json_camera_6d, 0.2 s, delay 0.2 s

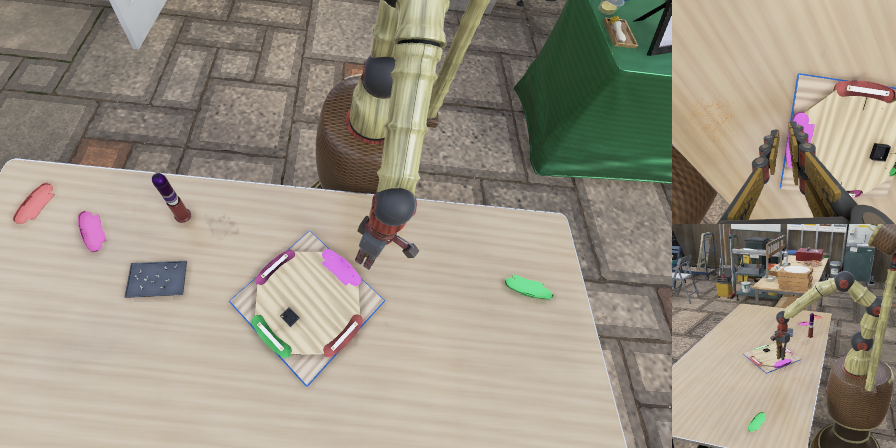R 82 89 920, -11 45 89, -55 72 -43, 15. Base. Camera 959, 8 -44 -89
{"arm": {"position": [0.082, 0.089, 0.920], "rotation": [0.829, 0.533, -0.169, -0.548, 0.715, -0.433], "gripper": 0.015}, "base": [0.000, 0.000, 0.000]}

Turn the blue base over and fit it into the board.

{"arm": {"position": [0.181, 0.105, 0.925], "rotation": [0.864, 0.481, -0.148, -0.492, 0.744, -0.453], "gripper": 0.015}, "base": [0.000, 0.000, 0.000]}
